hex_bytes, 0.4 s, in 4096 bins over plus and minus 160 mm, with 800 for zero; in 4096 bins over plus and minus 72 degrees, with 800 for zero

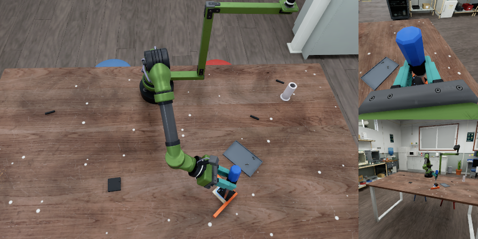R 197 833 251, 88 44 -19, -11 -20 -97, 33. Camera 1013, 2 86 51, 100 -2 0

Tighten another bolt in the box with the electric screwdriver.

8136CE7E277B80B6FCFF3
